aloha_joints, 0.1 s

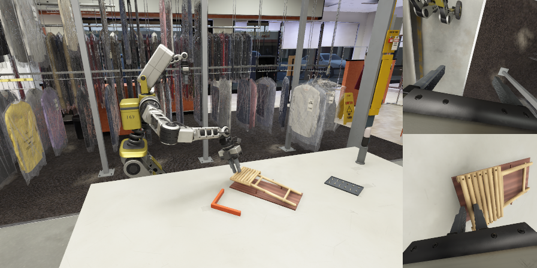R joints 60 79 -71 100 59 -73 -15, 447 -495 68, 27 -31 -91, 59 -69 41, 18. L joints -7 128 23 80 127 -108 7, 360 439 416, 0 0 -100, -1 100 0, 110. Torso joints 346. Base. Camera 37 -1433 630, 22 92 -34, 97 -24 -2
[-0.116, 2.233, 0.407, 1.397, 2.209, -1.884, 0.116, 1.00, 1.044, 1.380, -1.237, 1.743, 1.028, -1.279, -0.258, 0.17, 0.346, 0.000, 0.000, 0.000]

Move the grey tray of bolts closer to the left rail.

[-0.116, 2.233, 0.407, 1.397, 2.209, -1.884, 0.117, 1.00, 1.046, 1.383, -1.235, 1.747, 1.030, -1.282, -0.259, 0.23, 0.346, 0.000, 0.000, 0.000]
